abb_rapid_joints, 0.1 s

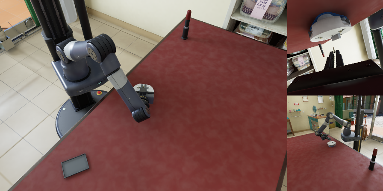R joints -14 64 70 50 105 36, 409 255 97, -78 56 -28, -59 -81 2, 8. Torso joints 430. Base. Camera 1037 -154 966, -52 34 -78, 54 84 0
MoveAbsJ [-13.9,63.9,69.6,49.5,104.9,36.2], vmax, fine, tool0;
g_MoveTo 8.3;
Set_torso [430.0];
Set_base [0.0,0.0,0.0];

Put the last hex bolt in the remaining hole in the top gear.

MoveAbsJ [-18.0,67.5,65.6,51.5,107.6,33.5], vmax, fine, tool0;
g_MoveTo 0.4;
Set_base [0.1,-0.1,0.0];
